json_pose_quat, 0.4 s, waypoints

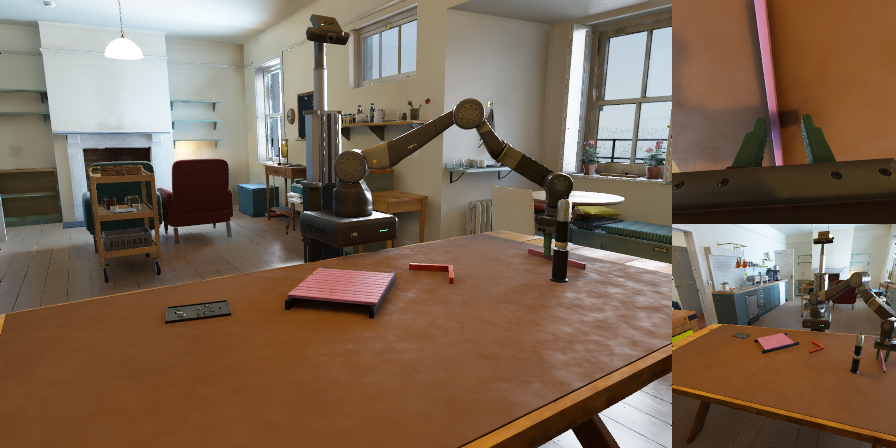R 569 455 31, -1 0 -100, -15 -99 0, 36. Base. Camera 1463 -921 415, -84 51 -19, 52 85 -1
{"arm": {"position": [0.569, 0.455, 0.031], "rotation": [0.002, -0.997, 0.073, 0.003], "gripper": 0.036}, "base": [0.000, 0.000, 0.000]}

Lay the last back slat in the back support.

{"arm": {"position": [0.569, 0.444, 0.027], "rotation": [0.001, -0.997, 0.074, -0.001]}}
